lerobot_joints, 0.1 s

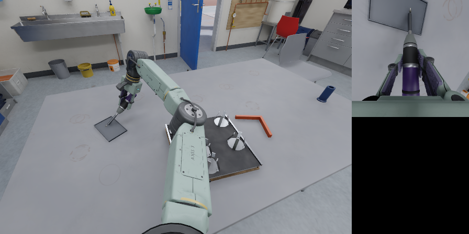R joints 14 86 -70 53 -86 91 -108, 879 222 66, -3 39 -92, 55 77 31, 32. Torso joints 567. Base. Camera 239 -4 543, 74 -3 -67, -4 -100 0
{"j1.pos": 14.0, "j2.pos": 86.3, "j3.pos": -69.5, "j4.pos": 53.1, "j5.pos": -86.2, "j6.pos": 91.0, "j7.pos": -107.8, "grip.pos": 27, "t1.pos": 567.1, "forward.pos": 0.0, "left.pos": 0.0, "turn_left.pos": 0.0}

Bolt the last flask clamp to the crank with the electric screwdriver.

{"j1.pos": 16.9, "j2.pos": 84.7, "j3.pos": -68.7, "j4.pos": 58.5, "j5.pos": -87.0, "j6.pos": 87.3, "j7.pos": -111.3, "grip.pos": 17, "t1.pos": 567.0, "forward.pos": 0.0, "left.pos": 0.0, "turn_left.pos": 0.0}
